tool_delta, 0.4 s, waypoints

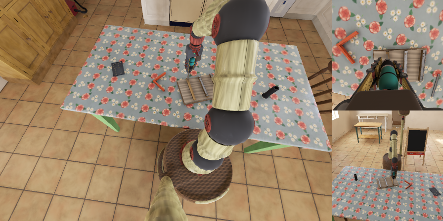R 169 701 637, 2 100 2, 97 -3 23, 34. Base. Camera 1632, 0 92 40, 100 0 0

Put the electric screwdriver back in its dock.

R499500499500500500466 B500500500
